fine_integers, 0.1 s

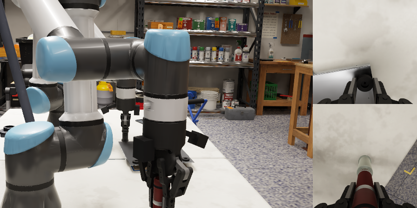R 342 -737 181, 0 0 -100, 48 -88 0, 32. L 330 115 59, 0 0 -100, 9 100 0, 26. Camera 232 -1391 485, 14 97 -19, 99 -13 4
34203,-73682,18099,30448,7735,43,3197,33012,11458,5860,1362,31357,11,2585

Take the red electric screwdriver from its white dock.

34203,-73681,19249,30448,7735,43,2197,33018,11456,5866,1362,31388,46,1618
